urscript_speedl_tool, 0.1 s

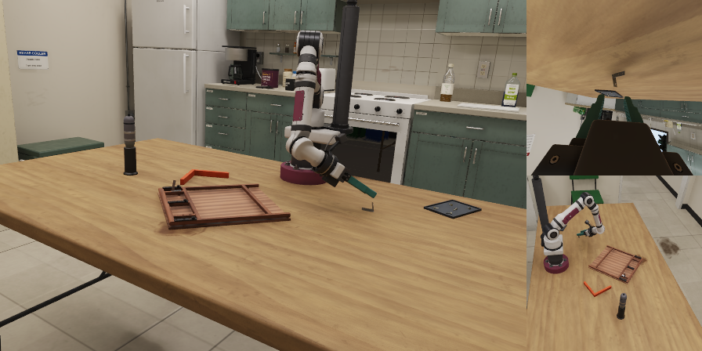R 311 347 1160, 84 52 17, -23 5 97, 36. Camera 406, 1 26 96, 100 -5 0

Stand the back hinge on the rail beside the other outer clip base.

speedl(in_tool([0.019, 0.022, 0.019, 1.08, -0.06, 0.65]), a=5)
rq_move(165)
